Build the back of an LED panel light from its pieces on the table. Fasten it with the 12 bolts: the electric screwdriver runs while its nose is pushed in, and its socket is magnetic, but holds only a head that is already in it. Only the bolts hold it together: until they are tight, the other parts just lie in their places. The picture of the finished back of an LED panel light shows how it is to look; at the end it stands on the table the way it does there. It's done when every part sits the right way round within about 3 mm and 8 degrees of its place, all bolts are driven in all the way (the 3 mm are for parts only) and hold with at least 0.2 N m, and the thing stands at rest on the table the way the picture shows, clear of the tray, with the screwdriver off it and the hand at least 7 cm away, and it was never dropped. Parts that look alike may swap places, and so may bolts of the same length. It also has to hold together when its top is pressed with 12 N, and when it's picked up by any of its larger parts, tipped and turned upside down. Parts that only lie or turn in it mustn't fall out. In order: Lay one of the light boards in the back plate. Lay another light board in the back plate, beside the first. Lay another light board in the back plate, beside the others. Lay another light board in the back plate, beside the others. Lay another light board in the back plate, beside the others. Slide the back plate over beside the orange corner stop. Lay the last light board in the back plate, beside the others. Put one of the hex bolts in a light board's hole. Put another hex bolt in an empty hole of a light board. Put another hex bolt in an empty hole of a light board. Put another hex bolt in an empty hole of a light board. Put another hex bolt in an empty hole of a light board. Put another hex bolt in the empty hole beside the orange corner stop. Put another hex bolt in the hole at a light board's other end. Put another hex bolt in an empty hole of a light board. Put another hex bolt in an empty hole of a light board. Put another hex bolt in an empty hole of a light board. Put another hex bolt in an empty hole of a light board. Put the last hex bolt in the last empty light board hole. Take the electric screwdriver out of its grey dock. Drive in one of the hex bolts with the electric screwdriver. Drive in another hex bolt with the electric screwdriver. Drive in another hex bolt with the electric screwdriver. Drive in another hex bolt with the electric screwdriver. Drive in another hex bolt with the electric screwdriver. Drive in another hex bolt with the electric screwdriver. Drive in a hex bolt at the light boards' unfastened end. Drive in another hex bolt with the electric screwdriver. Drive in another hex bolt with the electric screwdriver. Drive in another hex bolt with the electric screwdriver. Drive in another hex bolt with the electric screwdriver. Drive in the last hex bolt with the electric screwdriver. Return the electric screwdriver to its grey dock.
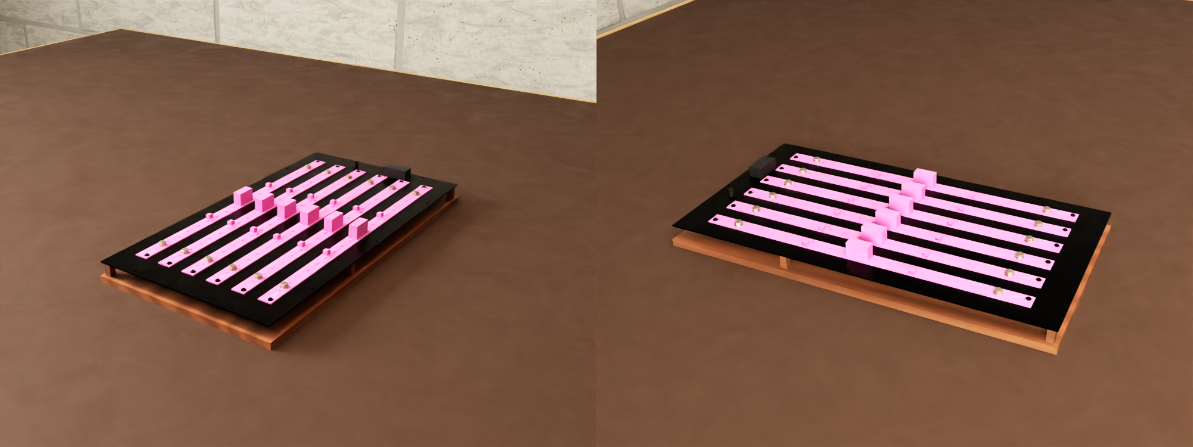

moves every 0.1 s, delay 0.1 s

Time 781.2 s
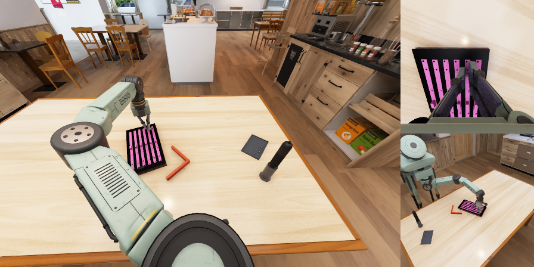C545 R424631391497600500592503538006e430567301 E498545

R499504501501501500500
R499503502
R499502502501500501500
hold
hold
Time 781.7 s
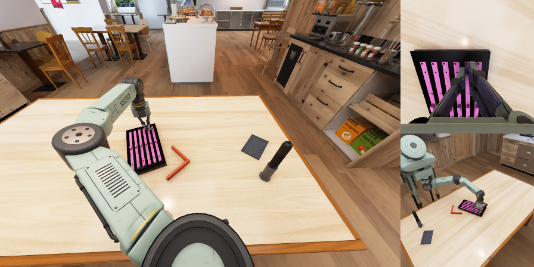C545 R424633392497600501593503537006e429568302 E498545

hold
hold
hold
hold
hold
hold
hold
hold
hold
hold
R500500501
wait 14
R501500499
hold
